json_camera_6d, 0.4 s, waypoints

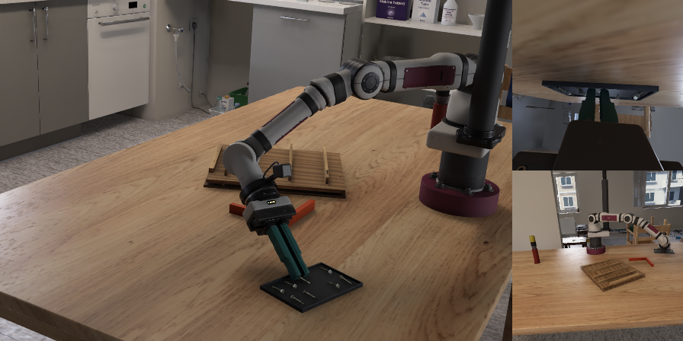R 71 169 1217, 40 79 -46, 84 -12 53, 6. Camera 567, 6 -94 -32
{"arm": {"position": [0.071, 0.169, 1.217], "rotation": [-0.363, 0.600, 0.712, 0.840, -0.121, 0.530], "gripper": 0.006}}

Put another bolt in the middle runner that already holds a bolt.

{"arm": {"position": [0.061, 0.149, 1.220], "rotation": [-0.354, 0.600, 0.718, 0.844, -0.126, 0.521], "gripper": 0.003}}
